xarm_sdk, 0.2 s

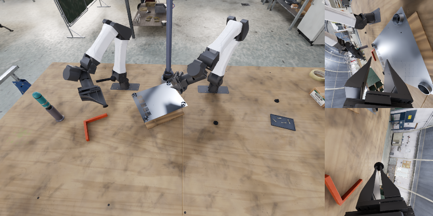R 343 -302 153, 79 49 -38, 23 34 91, 7. L 192 23 165, -1 -86 -51, 34 48 -81, 38. Camera 806 51 719, -62 -8 -78, -8 100 -4
right.set_servo_cartesian([342.8, -302.5, 152.6, 112.5, 9.1, 125.4])
right.set_gripper_position(83)
left.set_servo_cartesian([192.1, 22.9, 164.6, -122.3, 16.5, 169.1])
left.set_gripper_position(427)

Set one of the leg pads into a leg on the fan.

right.set_servo_cartesian([341.6, -263.7, 161.2, 108.5, 7.4, 131.0])
right.set_gripper_position(31)
left.set_servo_cartesian([205.4, 24.4, 170.9, -115.9, 13.8, 174.6])
